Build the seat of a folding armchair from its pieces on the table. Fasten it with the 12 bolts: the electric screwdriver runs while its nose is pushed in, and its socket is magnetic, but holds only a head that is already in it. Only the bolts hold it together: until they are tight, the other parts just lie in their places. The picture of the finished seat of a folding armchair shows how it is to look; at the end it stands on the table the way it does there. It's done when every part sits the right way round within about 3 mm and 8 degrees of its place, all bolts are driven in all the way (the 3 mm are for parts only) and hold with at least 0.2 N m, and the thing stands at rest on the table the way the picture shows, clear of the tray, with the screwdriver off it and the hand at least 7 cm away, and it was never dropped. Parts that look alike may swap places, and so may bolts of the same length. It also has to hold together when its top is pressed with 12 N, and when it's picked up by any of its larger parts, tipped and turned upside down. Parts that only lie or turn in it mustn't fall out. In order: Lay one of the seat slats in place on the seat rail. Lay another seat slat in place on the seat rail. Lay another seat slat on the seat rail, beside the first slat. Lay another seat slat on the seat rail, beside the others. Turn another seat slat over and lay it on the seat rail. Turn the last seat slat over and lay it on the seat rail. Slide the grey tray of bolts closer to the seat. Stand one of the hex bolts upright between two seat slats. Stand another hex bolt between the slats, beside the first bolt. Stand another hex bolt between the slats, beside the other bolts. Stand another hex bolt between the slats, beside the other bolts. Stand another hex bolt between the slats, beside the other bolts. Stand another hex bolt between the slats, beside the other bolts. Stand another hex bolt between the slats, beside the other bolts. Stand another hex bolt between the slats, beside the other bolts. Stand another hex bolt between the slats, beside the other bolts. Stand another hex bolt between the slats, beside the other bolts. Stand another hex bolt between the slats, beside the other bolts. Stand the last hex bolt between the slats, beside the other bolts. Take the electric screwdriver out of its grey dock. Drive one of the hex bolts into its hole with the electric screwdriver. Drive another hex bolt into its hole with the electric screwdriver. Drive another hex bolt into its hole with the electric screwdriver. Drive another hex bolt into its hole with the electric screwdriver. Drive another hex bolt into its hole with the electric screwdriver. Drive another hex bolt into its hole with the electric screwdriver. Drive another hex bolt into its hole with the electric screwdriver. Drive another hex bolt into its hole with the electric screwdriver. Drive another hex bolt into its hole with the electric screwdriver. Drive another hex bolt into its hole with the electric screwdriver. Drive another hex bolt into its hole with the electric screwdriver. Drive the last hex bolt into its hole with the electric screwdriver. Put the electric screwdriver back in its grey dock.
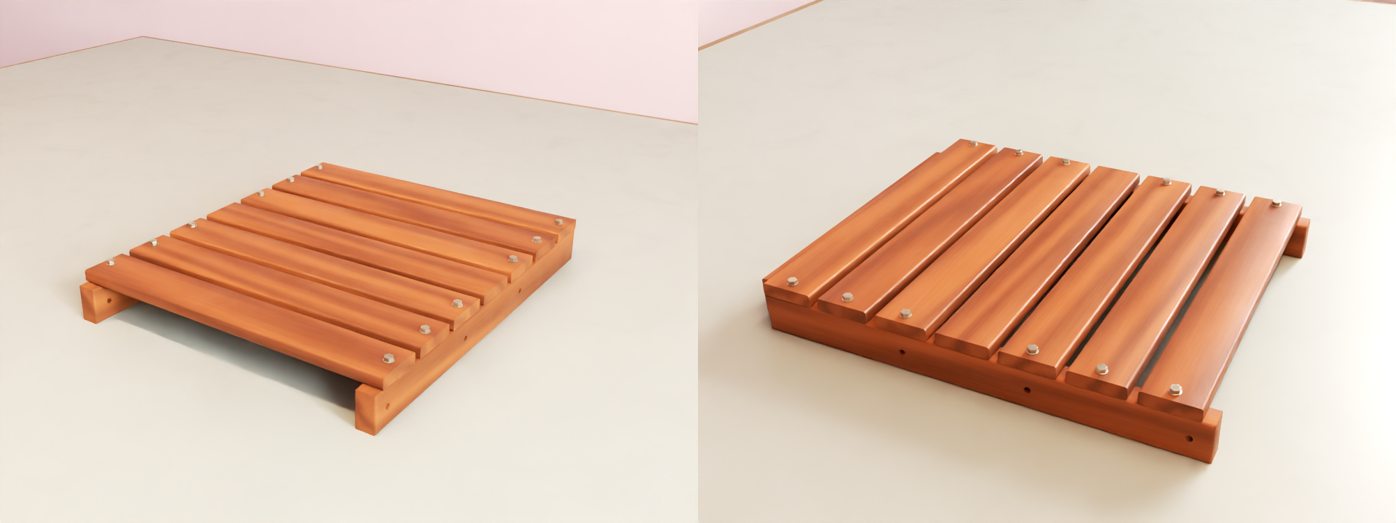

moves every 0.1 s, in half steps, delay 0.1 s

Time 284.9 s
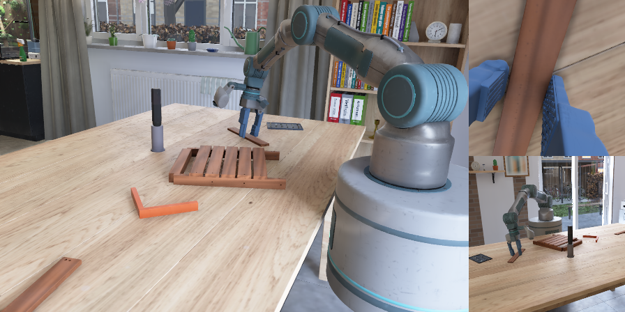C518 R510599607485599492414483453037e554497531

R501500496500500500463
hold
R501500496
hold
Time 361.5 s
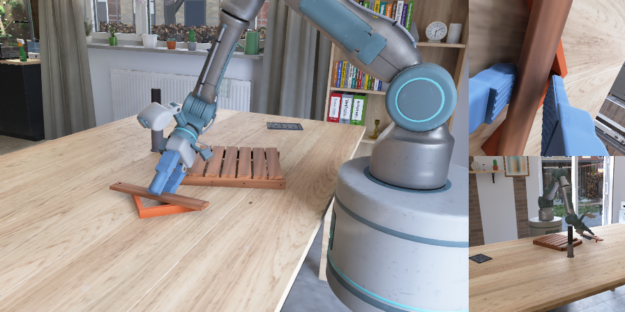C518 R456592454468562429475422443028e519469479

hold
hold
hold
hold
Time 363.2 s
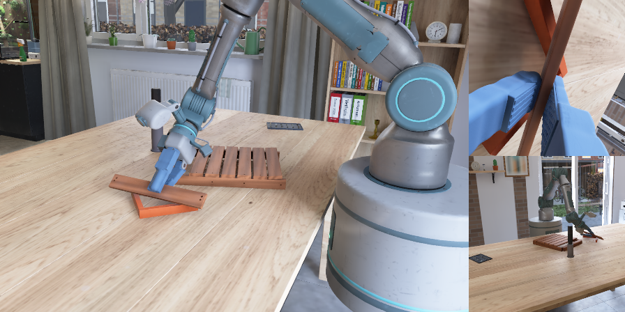C518 R456590455470569435471428437008e521465476

R505490505545500481500
R506494508551498479500
R506494510552498477500
R504496509552500477500
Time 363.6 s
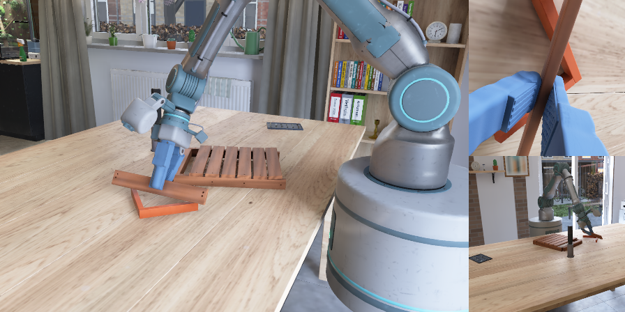C518 R457589456483591463463459417008e525456463

R504498509554500477500
R504500507556500478500
R502502507556500478500
R503504505554500477500
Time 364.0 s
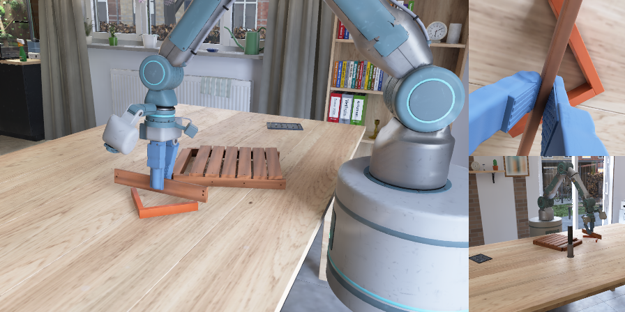C518 R458590457500600500459500409007e522456450

R505504505556500476500
R505504504556500476500
R503504503551500479500
R503502505545500481500
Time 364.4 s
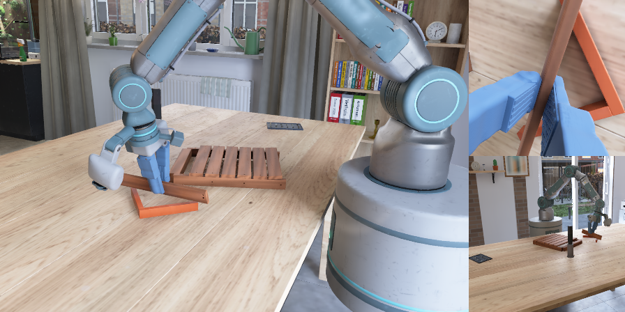C518 R458591457517591538463542417007e514465437

R503498505533500486500
R504496501521500491500
hold
R504498501
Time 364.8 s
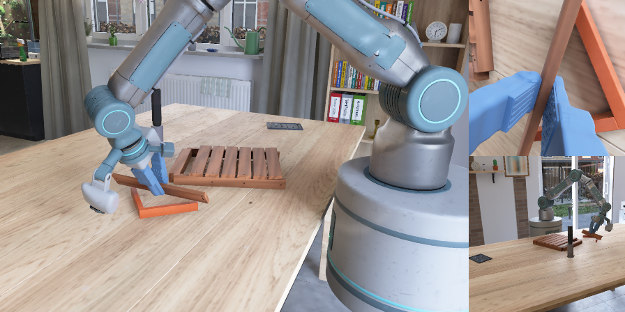C518 R458591458523582553467558425007e510471432

hold
hold
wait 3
R502498501
R502502501
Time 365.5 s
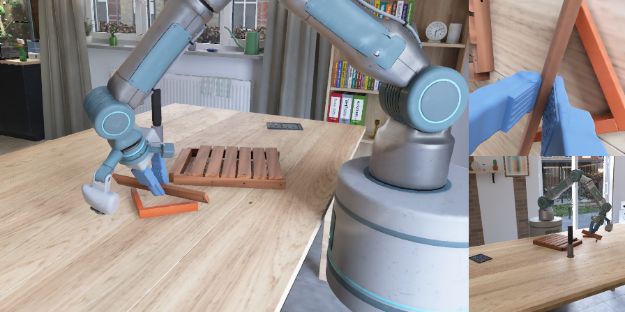C518 R458591458523582553467558425007e510471432

R502506501
R502508501
R502508501
R504496501
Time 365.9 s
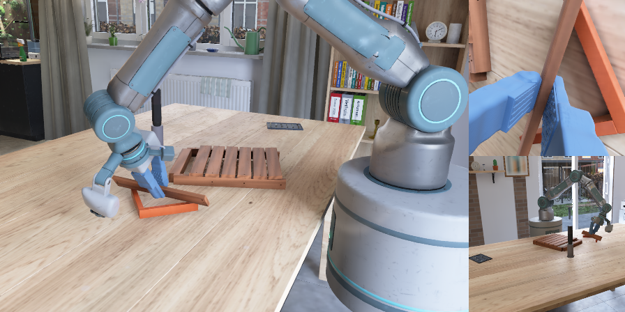C518 R458593458523581553467558426007e509472431

hold
hold
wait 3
R502496501500500500522
hold
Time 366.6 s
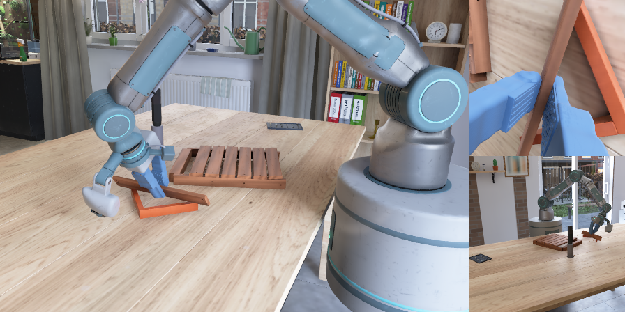C518 R458593458524582553467558425007e509472432

R502498501
hold
hold
hold
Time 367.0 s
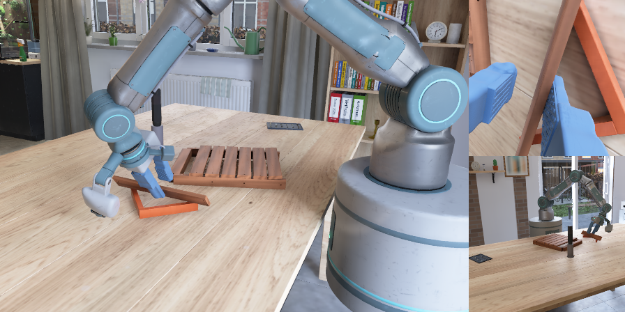C518 R458593458524582553467558425030e509472432

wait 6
R502496501500500500506
R501498498499500502500
R499502496498500501500
R500506494495500503500
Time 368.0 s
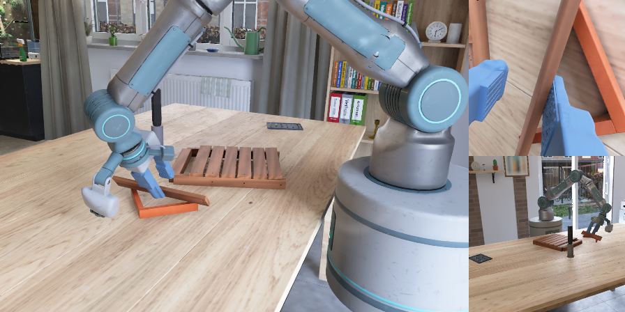C518 R458593457523582552467557425035e509472432

R498508491493500504514
R497508489491500504500
R495510486488500505500
R496506484486500506500
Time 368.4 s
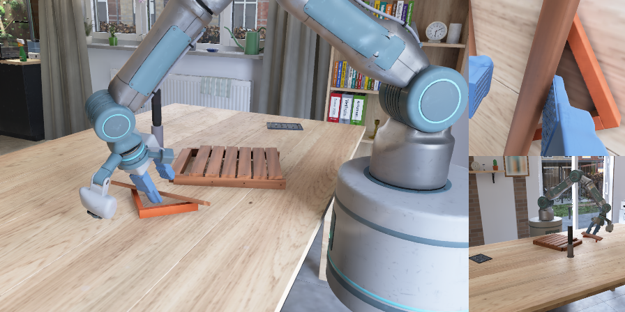C518 R457596454521586546465551421049e509472432

R496498484486498506500
R496488484486500506500
R495478486483500508500
R498474491472500513500
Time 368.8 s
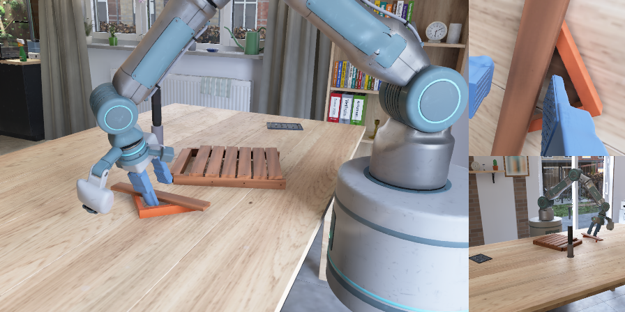C518 R455594451516592537463540416049e512467434

R503480497458500517500
R503482503449500519500
R503482505449500521500
R503484505453500520500
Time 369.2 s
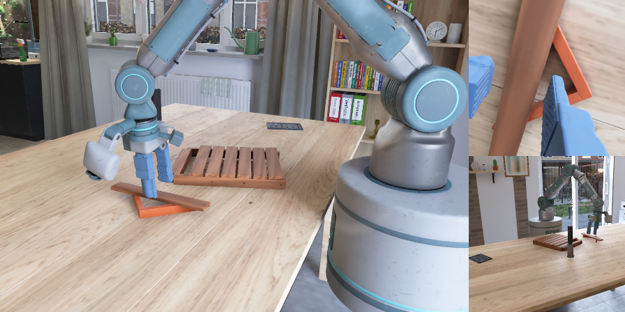C518 R455590451502600504460505409049e520457445

R503486505462500517500
R503490503474502512500
hold
hold
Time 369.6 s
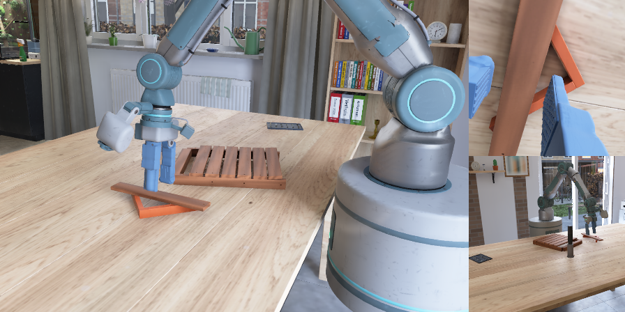C518 R455588452492599485460483410049e524454452

hold
R502498501
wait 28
R504502501500500500492
R507514504
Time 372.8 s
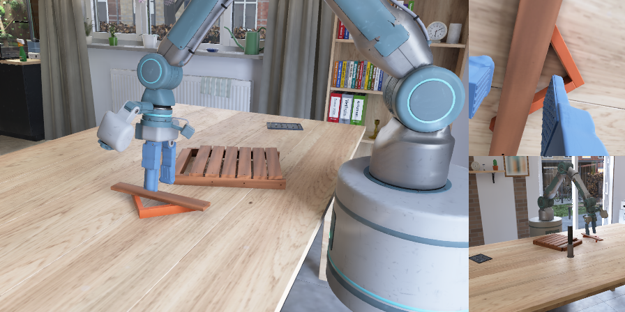C518 R455588452493599485459484410049e524455452

R507524504
R505524504
R504518501
R502510501
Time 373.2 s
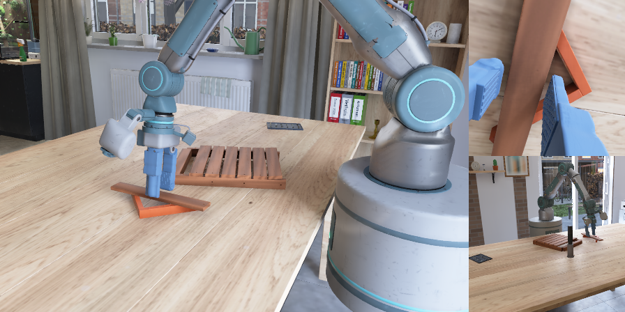C518 R456593452493599485459484410041e521457453

R502504501
hold
hold
R502496501500500500460
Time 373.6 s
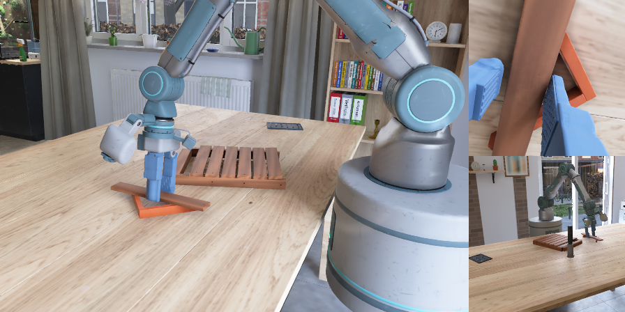C518 R456595453493599485459484410041e521458453

R502496501500500500460
R502496501500500500460
hold
R502498501
hold
R502498499499500502490
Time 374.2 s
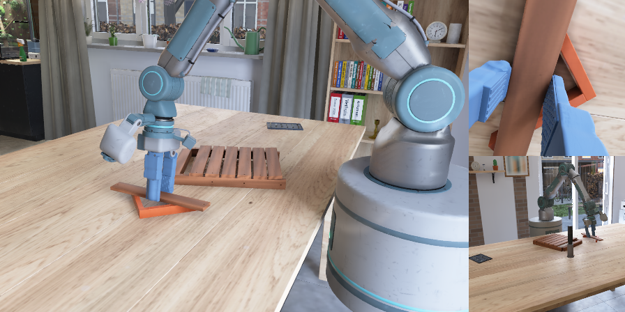C518 R456595453493599486459484410034e521458453

R502498499499500502490
R502498501500500500490
hold
hold
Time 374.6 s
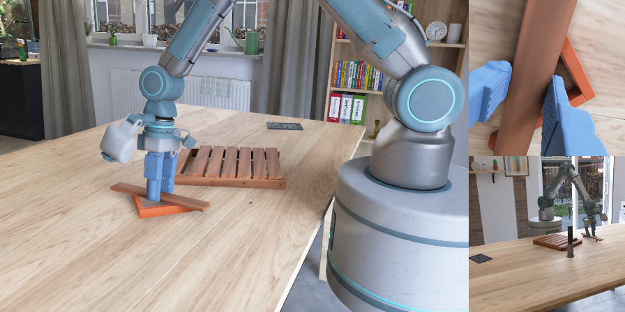C518 R456595452493599485459484410034e521458453

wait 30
R502492501
R502486501
R503474503500496500500
R506462510500492500500
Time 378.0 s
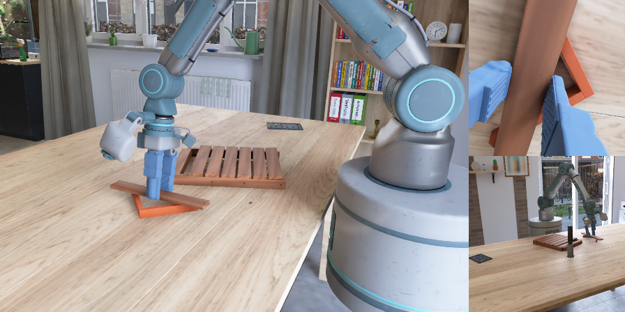C518 R456592453493599485461484410034e522456453

R509456521502484501500
R511456536504472499500
R513464551505460497500
R517476567505446497500
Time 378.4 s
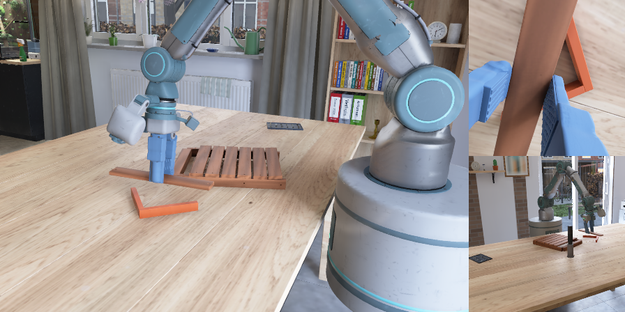C518 R458584460496599487480486403034e527453455

R521484576503438497500
R522488579503434497500
R520490580503434497500
R519492582503432497500
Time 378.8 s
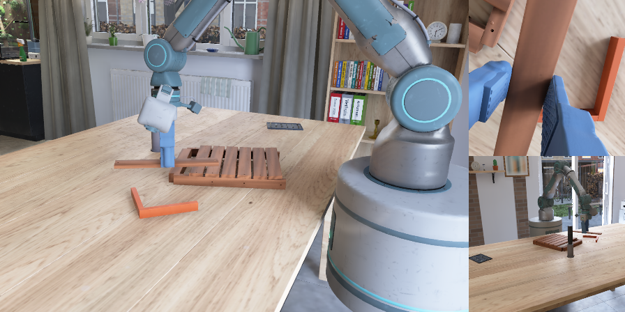C518 R462581477503599488528488405034e527454463

R520492580502434494500
R521490574500436494500
R521490574500436494500
R522490577497436495500
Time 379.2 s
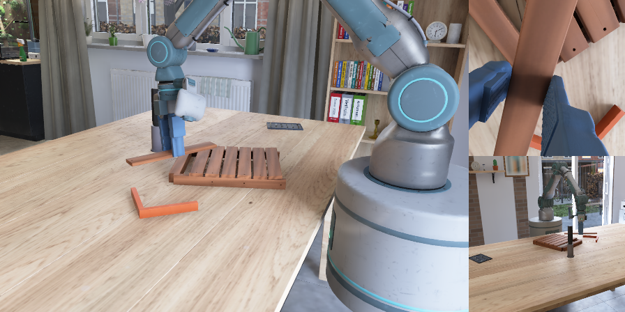C518 R466580493512599492570486430034e527456470

R522490579496434493500
R521490581496434493500
R521496574496438493500
R519504565495446495500
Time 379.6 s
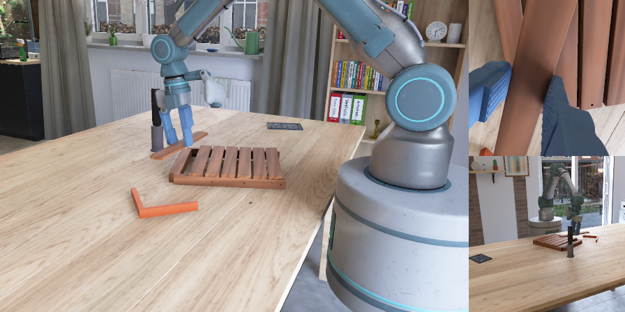C518 R470579511519598495594480472034e526460477

R513516549495460495500
R509528536497472495500
R503534519501484498500
R500532506500492500500
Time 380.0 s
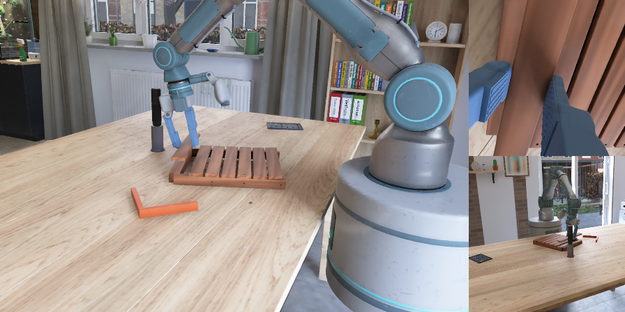C518 R472585519523597497597477495034e524465482

R501524498
R502516499
R502508499
hold
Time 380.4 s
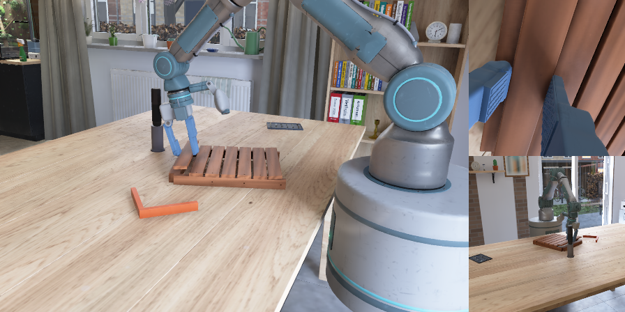C518 R472589519523597497597477496034e522468483

hold
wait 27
R501500498502500501500
R501504498
R501504498
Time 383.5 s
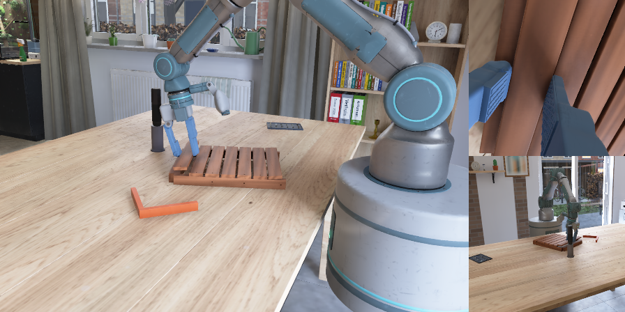C518 R472589519523597498597477496034e522468483

R500504500
R500506500
R502508499
R502506499
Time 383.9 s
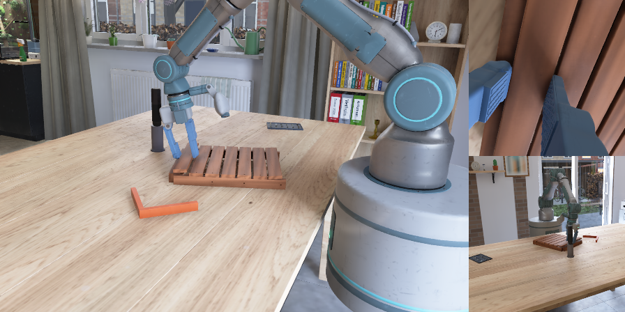C518 R472591519523597498597477496034e521469483

R502506499
R502498499
hold
hold
hold
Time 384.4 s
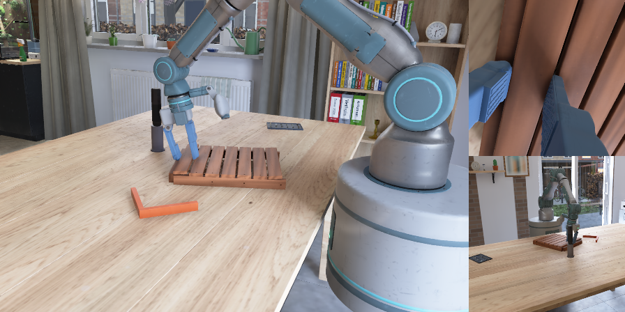C518 R472592519523597498597477496034e521469483

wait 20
R501498498500500500514
R501498498500500500508
hold
hold
hold
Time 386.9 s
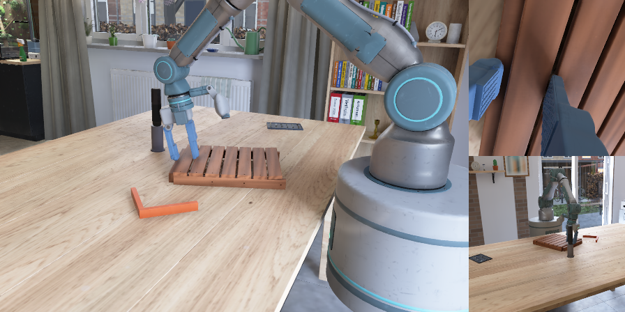C518 R472592519523597498597477496041e521469483

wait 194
R502498499
R502494499
R502488499
R502478501
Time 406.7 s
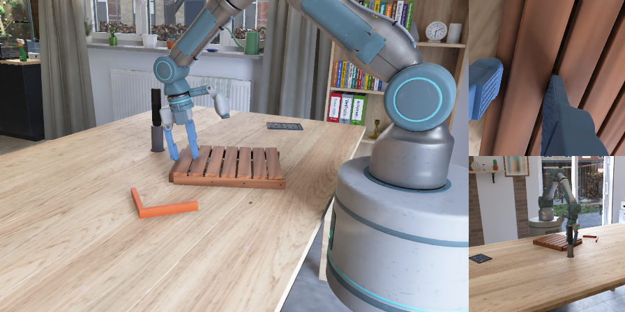C518 R472591519523597498597477496042e522468483

R500472500
R501468498
R501468498
R502474499
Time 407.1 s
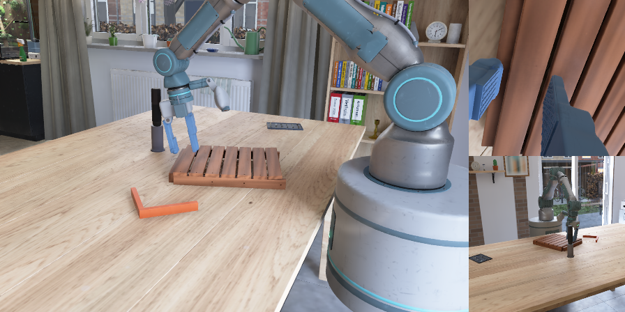C518 R472585519523597498597477496042e524465482

R501484498
R501490498
hold
hold
